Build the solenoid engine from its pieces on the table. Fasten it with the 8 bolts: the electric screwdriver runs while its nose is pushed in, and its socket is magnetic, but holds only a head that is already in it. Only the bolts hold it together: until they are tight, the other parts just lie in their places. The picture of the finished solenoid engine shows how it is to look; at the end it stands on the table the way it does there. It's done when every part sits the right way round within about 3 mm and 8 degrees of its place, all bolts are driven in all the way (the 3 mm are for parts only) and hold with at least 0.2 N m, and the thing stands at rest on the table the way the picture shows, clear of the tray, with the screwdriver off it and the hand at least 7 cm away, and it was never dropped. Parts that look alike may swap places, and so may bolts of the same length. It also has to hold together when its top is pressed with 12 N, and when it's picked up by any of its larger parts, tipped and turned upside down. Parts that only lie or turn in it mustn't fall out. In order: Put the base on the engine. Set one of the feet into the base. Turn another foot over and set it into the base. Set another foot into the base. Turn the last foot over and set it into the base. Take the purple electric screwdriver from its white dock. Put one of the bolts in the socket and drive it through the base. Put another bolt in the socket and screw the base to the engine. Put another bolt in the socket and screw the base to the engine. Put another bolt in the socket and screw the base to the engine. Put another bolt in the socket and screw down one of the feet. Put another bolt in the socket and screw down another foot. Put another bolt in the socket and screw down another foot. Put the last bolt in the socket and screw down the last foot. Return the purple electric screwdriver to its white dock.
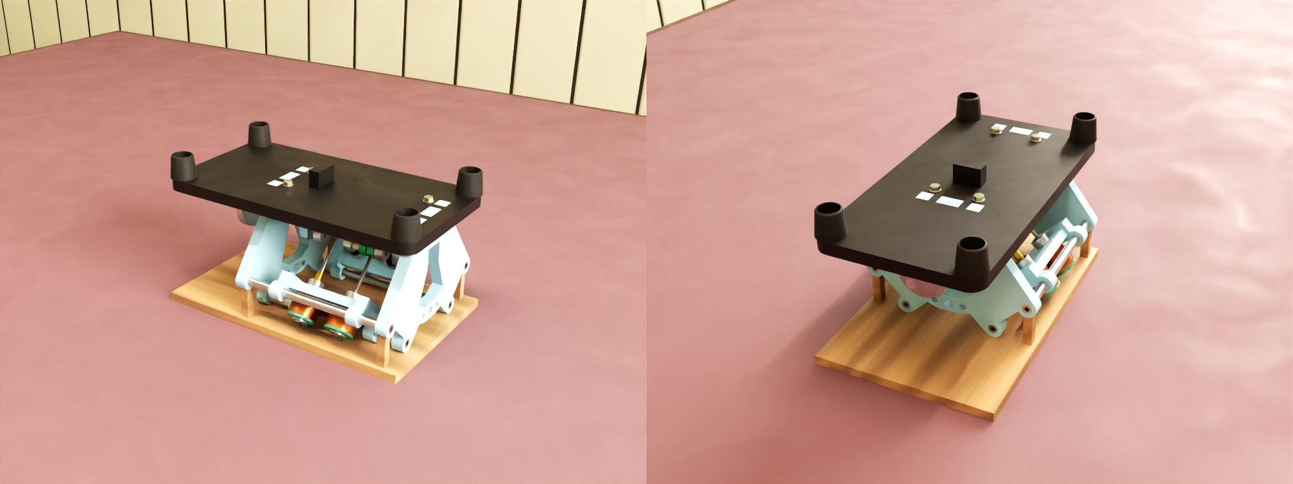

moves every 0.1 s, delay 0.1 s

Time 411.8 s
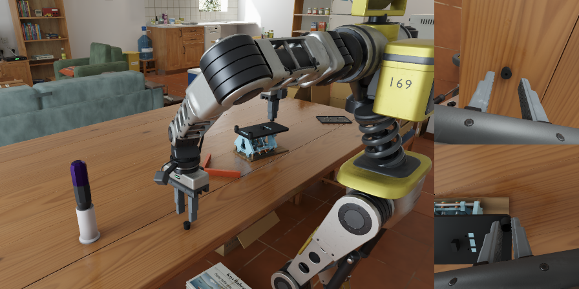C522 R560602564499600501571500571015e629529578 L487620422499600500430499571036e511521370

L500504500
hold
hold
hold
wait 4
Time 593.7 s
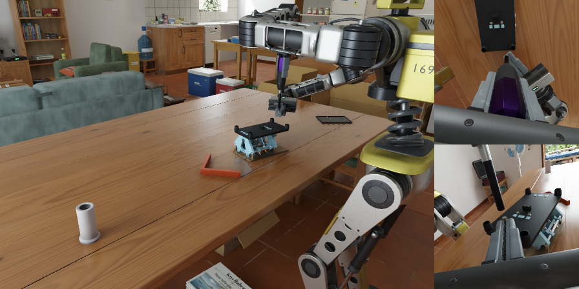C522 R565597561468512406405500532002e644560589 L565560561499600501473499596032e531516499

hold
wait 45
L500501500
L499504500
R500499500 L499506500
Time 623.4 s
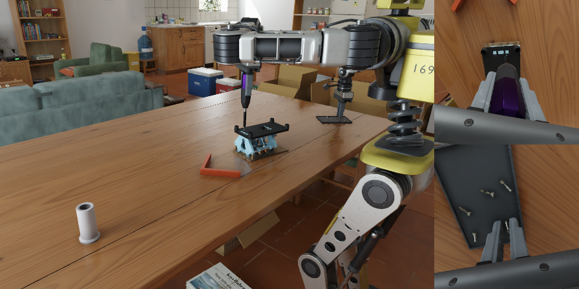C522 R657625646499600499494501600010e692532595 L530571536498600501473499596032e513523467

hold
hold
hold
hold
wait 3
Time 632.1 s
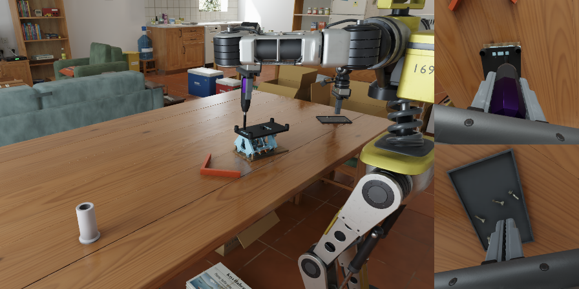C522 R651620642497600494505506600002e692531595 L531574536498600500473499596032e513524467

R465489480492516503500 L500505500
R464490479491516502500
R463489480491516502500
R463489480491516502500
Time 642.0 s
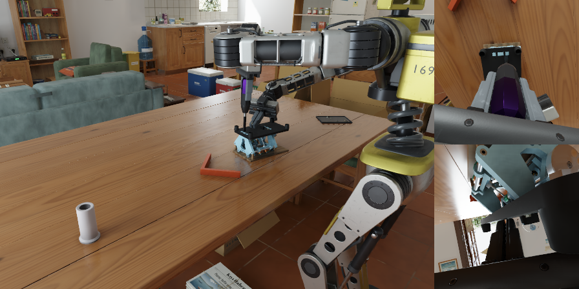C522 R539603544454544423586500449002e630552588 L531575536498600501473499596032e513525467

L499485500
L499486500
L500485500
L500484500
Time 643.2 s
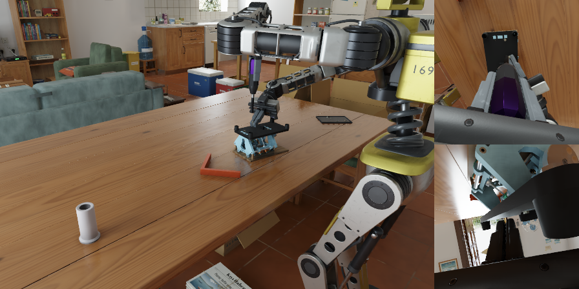C522 R540602545454544423586500449002e632551589 L539559543499600500473499596032e516517476

R529488518491500505500 L537497527
R535492522489500506500 L538496527
R537498522489499506500 L535497525
R534501521490499506500 L528499520
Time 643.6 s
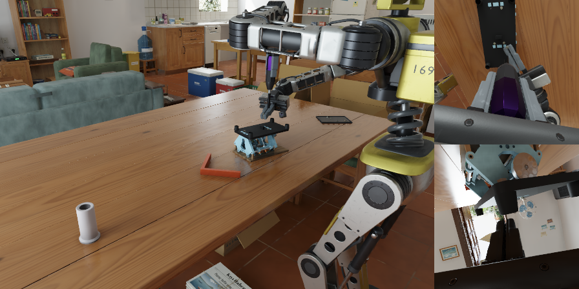C522 R552596553451531419585500448002e645553593 L556558555499600500473499596032e525516491

R527502517492500505500 L519502513
R519502512494500503500 L510505507
R511501507497500502500 L503506502
R505500503499500501500 L500504500
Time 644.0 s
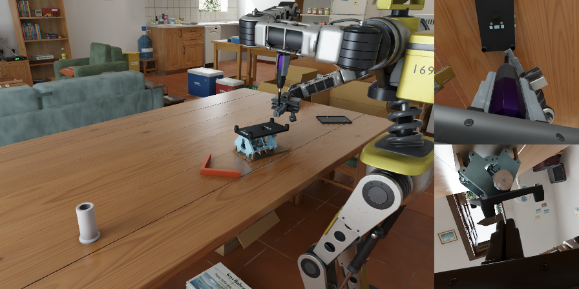C522 R564597560449517416586500448002e655557593 L565559561498600501473499596032e531515499

R501499500 L500502499
hold
hold
R500499500
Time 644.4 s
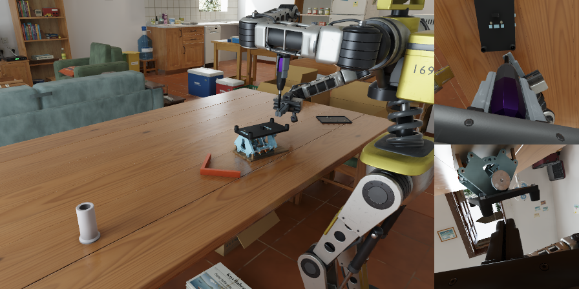C522 R565597561449515415586500448002e656557593 L565560561499600501473499596032e531516499

hold
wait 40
L500500500
L500503500
L499505500
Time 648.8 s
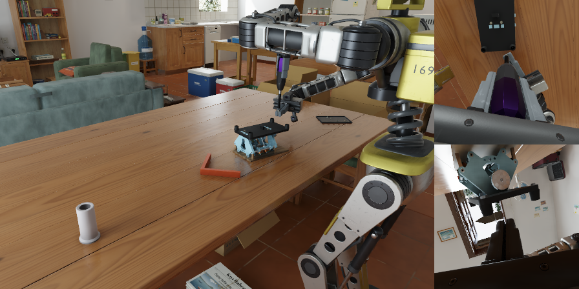C522 R565597561449515415586500448002e656557593 L565560561499600501473499596032e531516499

L499505500
L500505500
L500506500
L500507500
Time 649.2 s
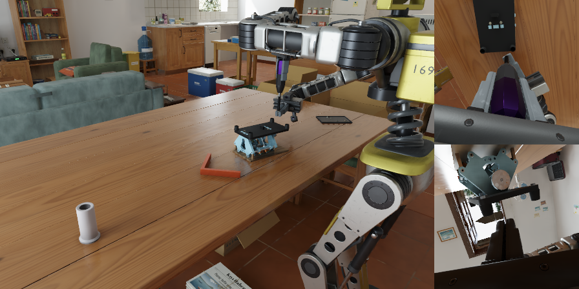C522 R565597561449516415586500448002e656557593 L565563561499600501473499596032e531518499

L500508500
hold
L500501500
L500498500
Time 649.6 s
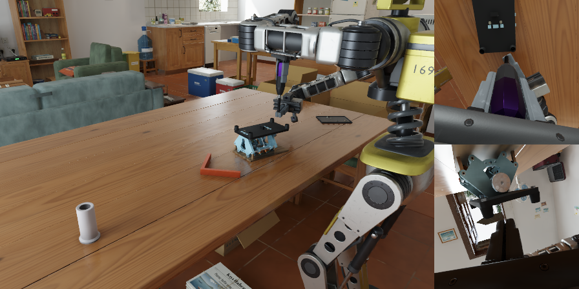C522 R565597561449517416586500448002e656557593 L565565561499600501472499596032e531519499

L500497500
L500498500
L500499500
hold
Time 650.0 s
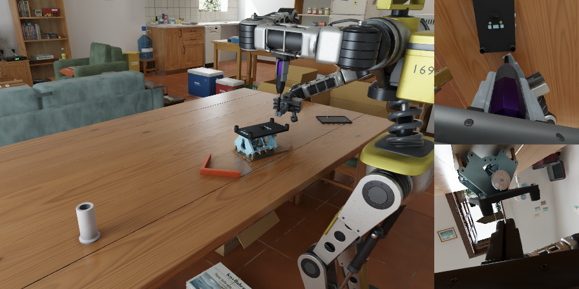C522 R565597561449516415586500448002e656557593 L565563561499600501473499596032e531518499

hold
hold
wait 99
R500500499500500500514
R500500499500500500508
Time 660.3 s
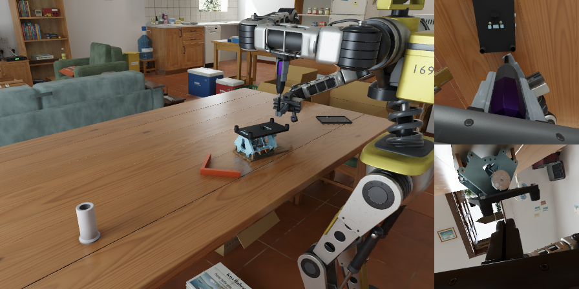C522 R565597561449516415586500448002e656557593 L565563561499600501473499596032e531518499

hold
hold
R501500501
hold
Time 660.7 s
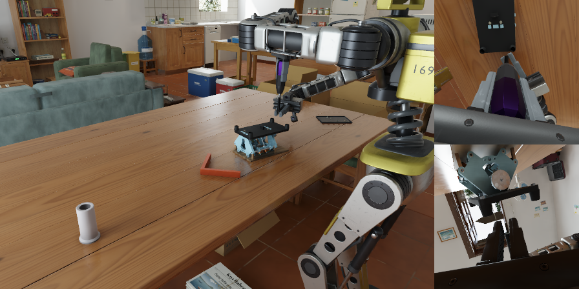C522 R565597561449516415586500448010e656557593 L565563561499600501473499596032e531518499

R502499504 L500499499
R505498508 L499499498
R510498515502500499500 L495498494
R516500520505500497500 L488498488
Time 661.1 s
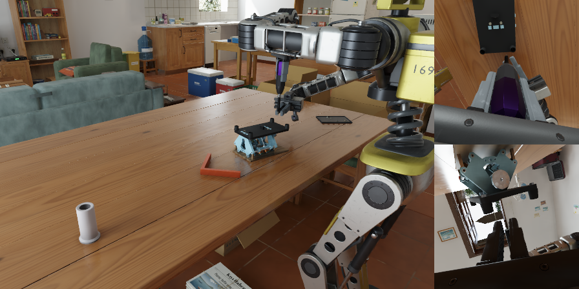C522 R567596563449516415586500448010e657556593 L564563561499600501473499596032e530518498

R523503525508500495500 L480498480
R528507529511500494500 L472499472
R531510531514499492500 L467499466
R533511532516499491500 L465499464
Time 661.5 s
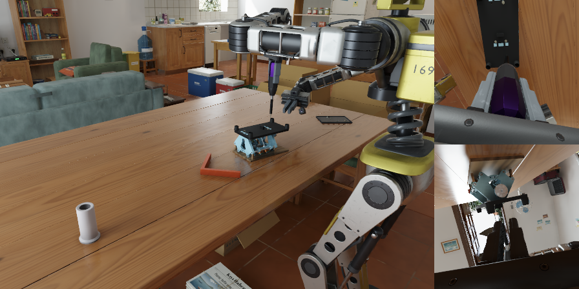C522 R578598575451532419586500448010e664551596 L554563551499600501473499596032e523519490

R534512532516500491500 L465499464
R535512533516500491500 L466501465
R535512533517500490500e517479503 L471504470
R534511533517499490500 L479507478
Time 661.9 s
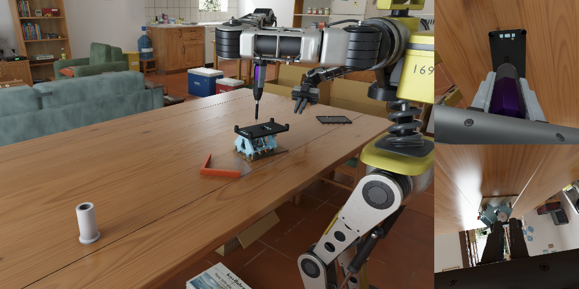C522 R593603589457557430586501449010e673543599 L539564535499600501473499596032e514520471

R534511533516499490500 L487509486
R535512534516500491500 L494512494
R535512534516500491500 L498510499
R535512535517500490500 L500507500
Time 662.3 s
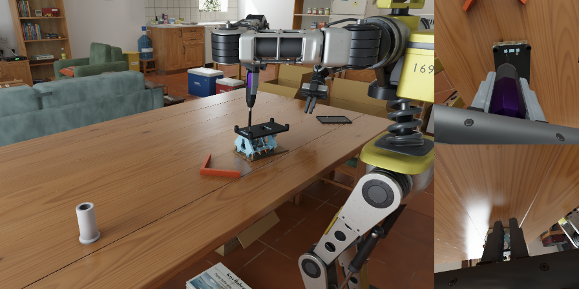C522 R608608604467578446586501449010e679535599 L534569530499600501473499596032e512522463

R535511535517500490500 L500504500
R536511535516500491500 L500502500
R536510535516499491500
R535510534517499490500
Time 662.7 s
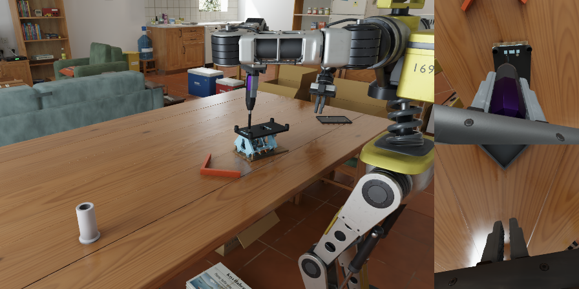C522 R624613619480592467586501450010e685532598 L534571530498600501473499596032e512523462

R535509534517500490500
R535509534516500491500
R531510531514500492500
R525512524511500493500
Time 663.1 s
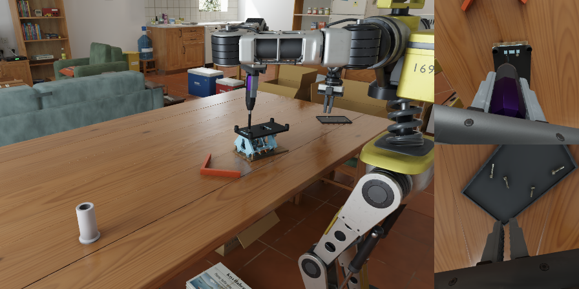C522 R639617634494599491587501451010e689530597 L534571530498600501473499596032e512523462

R517514516508500495500
R509515508
R503513504502500499500
R500509501
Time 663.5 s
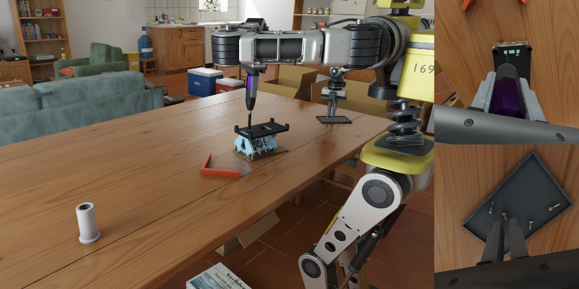C522 R645623640500600500587500451010e689531597 L534571530498600501473499596032e512523462

R500505500
hold
hold
hold
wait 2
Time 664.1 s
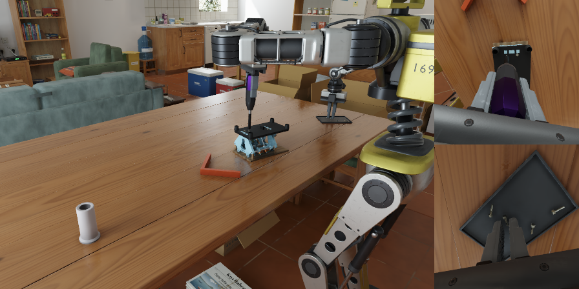C522 R645625640500600501587500451010e688532597 L534571530498600501473499596032e512523462

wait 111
R500502499 L500500500
R500504499
R500506500500499500500 L500501501
R500506500500499500490 L500501501
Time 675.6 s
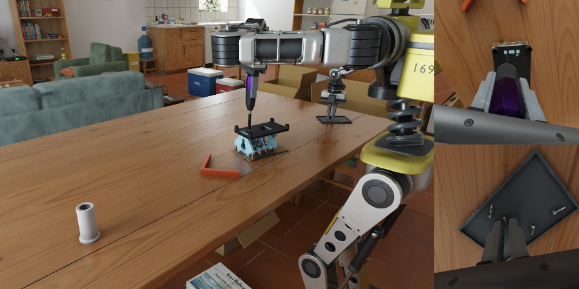C522 R645626640500600501587501451010e688533597 L534571530498600501473499596032e512523462

R500504500
R500502499e497498502 L500500500
hold
L500500499
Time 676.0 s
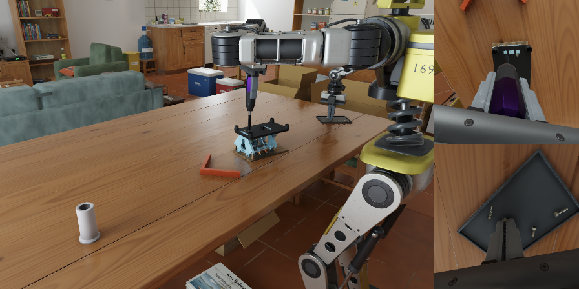C522 R645627640500600501587501451002e687533597 L534572531499600501473499596032e512524463

hold
L501499501
L501499501
L500500500
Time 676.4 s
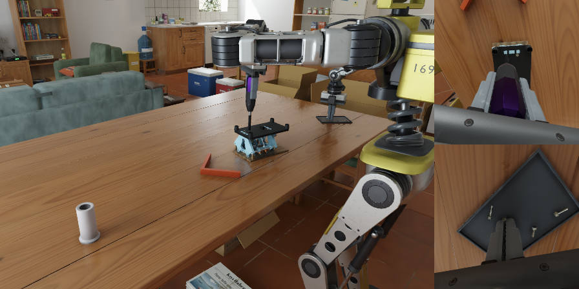C522 R645627640500600501587501451002e687533597 L534572531499600501473499596032e512524462

hold
hold
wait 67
R500501500 L500500500
R500498500 L500501500
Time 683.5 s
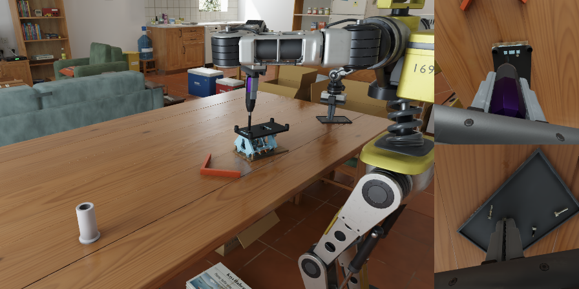C522 R645627640500600501587501451002e687533597 L534572530498600501473499596032e512524462

R499494499500499500500 L500502500
R496488498500497501500 L500504500
R492485495499494501500 L500505500
R486485491498490502500 L500505500
